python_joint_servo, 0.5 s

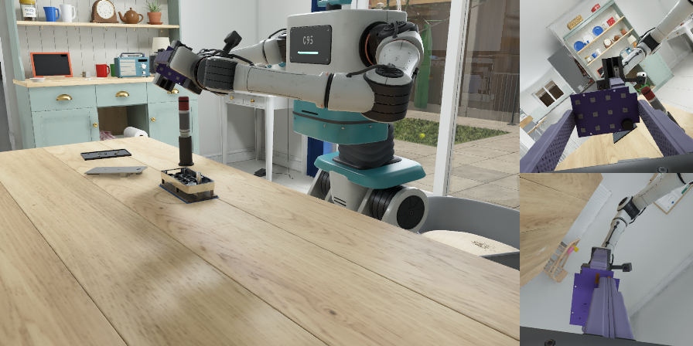R joints 71 51 -74 99 -14 45 -26, 473 -14 1060, -1 100 0, -50 -1 87, 0. L joints 67 45 -66 91 -22 50 -111, 503 10 1059, -1 -100 0, -86 1 -50, 94. Torso joints 287. Base. Camera 849 1120 1112, -43 -86 -26, -90 45 0
right.servo_j([1.246, 0.894, -1.297, 1.721, -0.250, 0.783, -0.452])
right.gripper.move(0.000)
left.servo_j([1.168, 0.789, -1.148, 1.580, -0.392, 0.873, -1.933])
left.gripper.move(0.094)
torso.move(0.287)
base.move(0.000, 0.000, 0.000)

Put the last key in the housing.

right.servo_j([1.258, 0.901, -1.299, 1.701, -0.259, 0.827, -0.451])
left.servo_j([1.164, 0.797, -1.145, 1.583, -0.390, 0.878, -1.935])
left.gripper.move(0.106)
